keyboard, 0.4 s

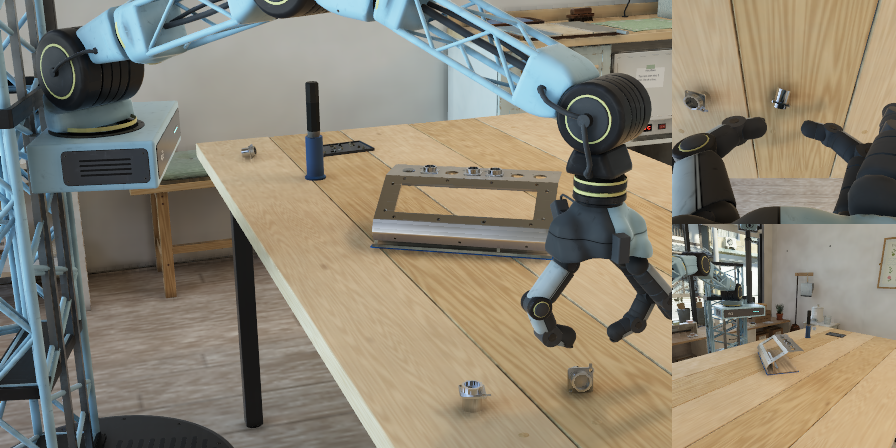R 290 506 1091, -1 100 0, 98 1 22, 42, tips 0 -34 158, 30 124 157, 0 32 160, -30 122 159. Camera 579, -1 31 95, 100 3 0

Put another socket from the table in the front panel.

> f4 s11 x1
